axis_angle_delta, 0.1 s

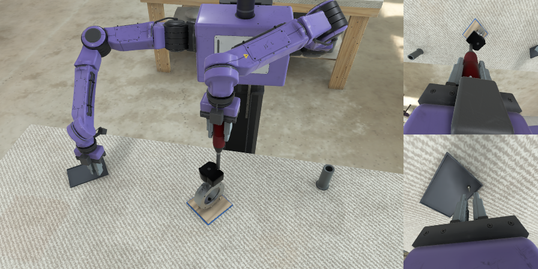R 432 -524 39, 5 0 -100, 12 99 1, 16. L 508 -50 366, -1 -1 -100, -17 -99 1, 35. Camera 1136 -5 1008, -69 -10 -72, -12 99 -3

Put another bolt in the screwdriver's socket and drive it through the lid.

right position: 0.0 0.0 0.0; rotation: 0.19 -0.71 -0.68 0.1
left position: 0.0 0.1 -0.1; rotation: 0.57 -0.82 0.00 0.1; gripper: 0.0
